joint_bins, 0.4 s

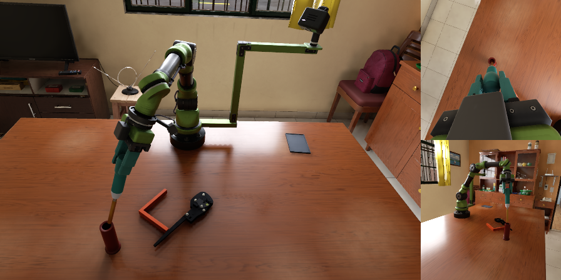R joints 0 26 -12 64 -41 83 27, 523 -155 318, 26 -42 -87, -85 -52 0, 37. Camera 1037 26 797, -79 7 -61, 4 100 5

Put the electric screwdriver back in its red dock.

131 132 129 136 133 113 135 73
